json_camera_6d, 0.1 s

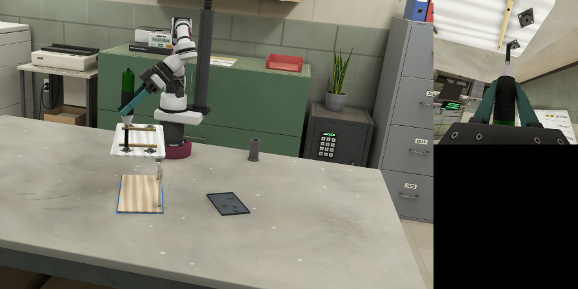R -266 -98 1346, -73 68 -2, 33 33 -89, 36. Camera 669, 9 -94 -32
{"arm": {"position": [-0.266, -0.098, 1.346], "rotation": [0.600, 0.653, 0.463, 0.326, 0.329, -0.886], "gripper": 0.036}}

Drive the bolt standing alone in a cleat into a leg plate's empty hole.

{"arm": {"position": [-0.266, -0.096, 1.347], "rotation": [0.599, 0.653, 0.463, 0.326, 0.329, -0.886], "gripper": 0.001}}
